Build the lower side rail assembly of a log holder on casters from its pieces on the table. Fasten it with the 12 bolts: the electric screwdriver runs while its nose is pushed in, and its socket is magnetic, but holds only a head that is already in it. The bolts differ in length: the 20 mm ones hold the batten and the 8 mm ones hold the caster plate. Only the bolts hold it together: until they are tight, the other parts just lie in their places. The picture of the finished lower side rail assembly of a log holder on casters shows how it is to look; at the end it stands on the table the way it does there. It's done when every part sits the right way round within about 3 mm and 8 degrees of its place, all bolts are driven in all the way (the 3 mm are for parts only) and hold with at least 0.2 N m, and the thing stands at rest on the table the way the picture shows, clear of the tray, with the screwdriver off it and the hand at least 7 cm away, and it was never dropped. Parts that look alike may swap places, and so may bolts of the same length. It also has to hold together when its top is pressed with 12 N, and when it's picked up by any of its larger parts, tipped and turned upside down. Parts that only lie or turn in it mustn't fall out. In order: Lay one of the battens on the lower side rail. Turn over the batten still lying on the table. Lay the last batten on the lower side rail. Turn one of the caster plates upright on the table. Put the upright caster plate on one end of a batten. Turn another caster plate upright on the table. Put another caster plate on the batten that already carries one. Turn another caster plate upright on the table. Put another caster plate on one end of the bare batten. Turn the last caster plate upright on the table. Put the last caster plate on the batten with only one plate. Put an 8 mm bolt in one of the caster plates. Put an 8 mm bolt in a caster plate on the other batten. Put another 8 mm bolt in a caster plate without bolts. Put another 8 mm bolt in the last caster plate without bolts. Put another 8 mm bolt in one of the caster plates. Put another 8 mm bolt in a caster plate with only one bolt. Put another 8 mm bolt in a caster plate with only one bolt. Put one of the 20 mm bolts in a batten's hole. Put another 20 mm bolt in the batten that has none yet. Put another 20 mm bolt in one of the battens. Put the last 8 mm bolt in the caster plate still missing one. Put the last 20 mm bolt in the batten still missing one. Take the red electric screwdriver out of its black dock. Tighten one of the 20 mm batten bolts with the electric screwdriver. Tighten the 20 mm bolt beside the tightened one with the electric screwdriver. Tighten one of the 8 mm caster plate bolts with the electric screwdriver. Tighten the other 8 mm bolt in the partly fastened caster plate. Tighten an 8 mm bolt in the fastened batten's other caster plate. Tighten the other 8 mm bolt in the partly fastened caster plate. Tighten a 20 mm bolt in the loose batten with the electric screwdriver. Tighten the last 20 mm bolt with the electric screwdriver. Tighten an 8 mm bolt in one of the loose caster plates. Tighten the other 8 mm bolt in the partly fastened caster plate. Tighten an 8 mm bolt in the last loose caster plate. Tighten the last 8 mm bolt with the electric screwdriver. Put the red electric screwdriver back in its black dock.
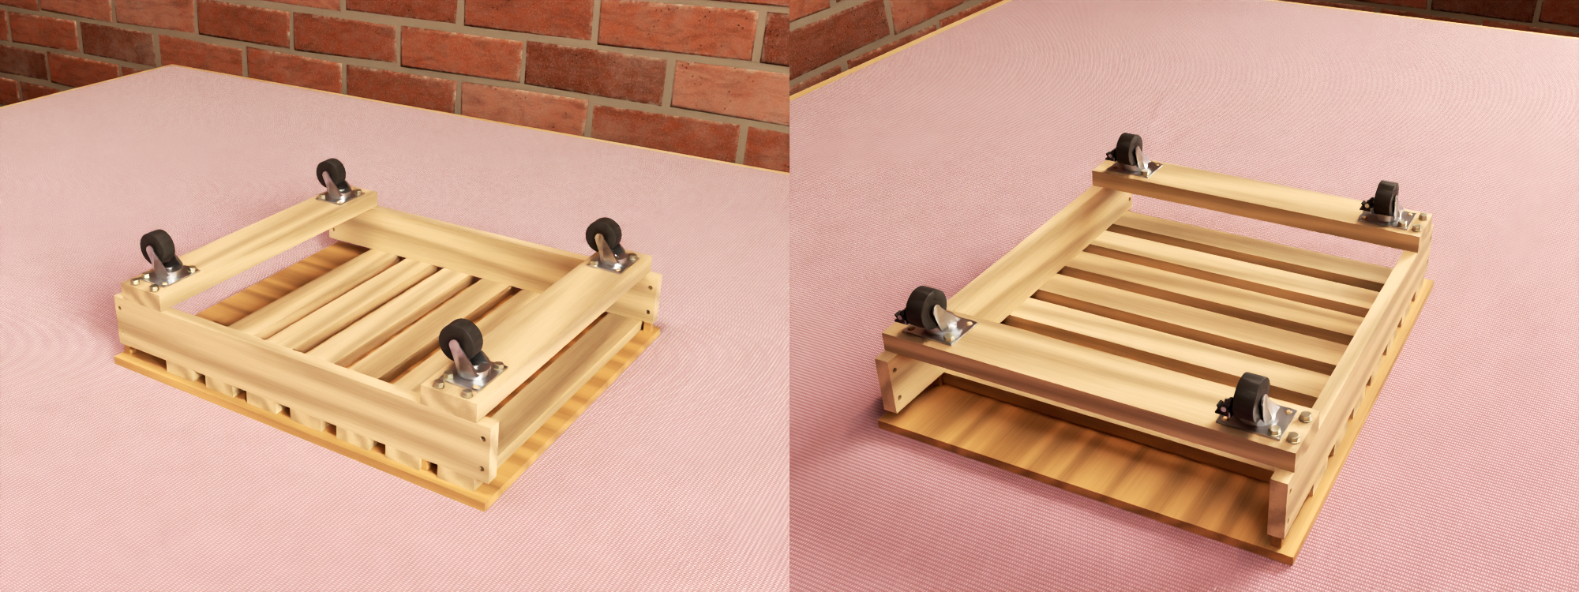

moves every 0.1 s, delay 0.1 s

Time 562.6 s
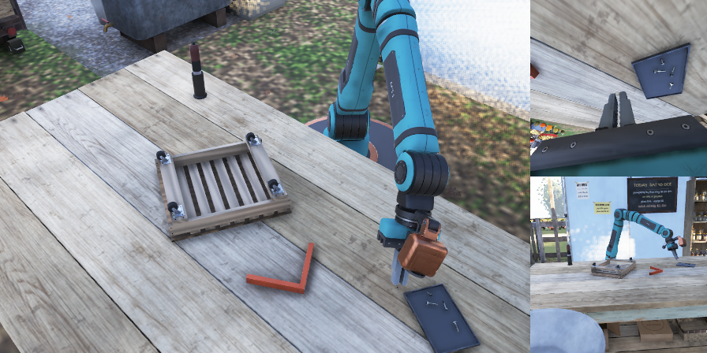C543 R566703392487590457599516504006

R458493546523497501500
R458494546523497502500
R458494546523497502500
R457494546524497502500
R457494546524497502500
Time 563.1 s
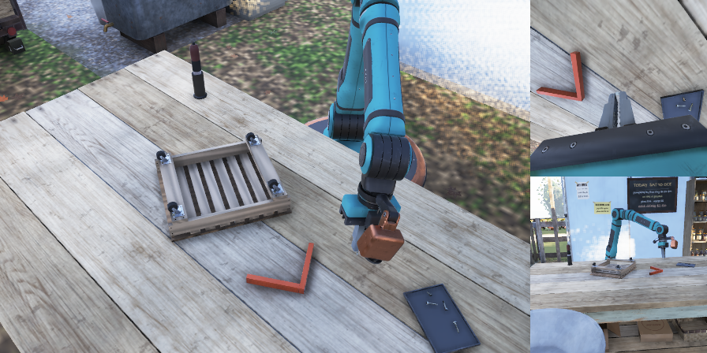C543 R547701413488599490598514515006

R457494545524497502500
R457493545523497502500
R457493545523497502500
R457492546524497502500
R457491545524497502500
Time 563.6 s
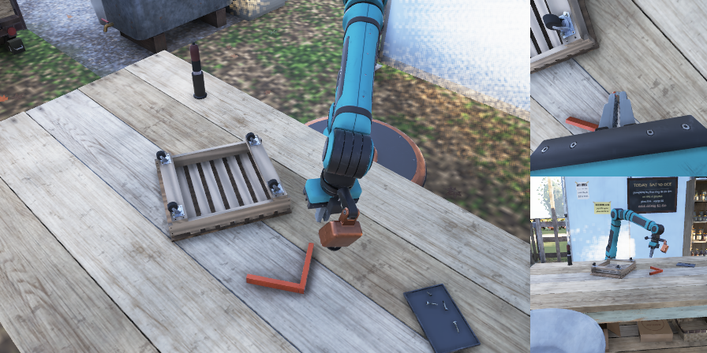C543 R528698433486596525597507525006

R461490542522497502500
R465490538520497503500
R473493531516498503500
R479497523512499502500
R486502516507499501500
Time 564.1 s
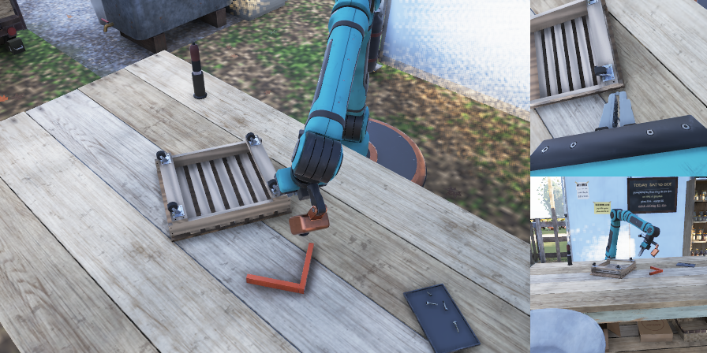C543 R515695449483585550595501530006

R492506511
R496508507
R498507504
R498505502500500501500
R499503502
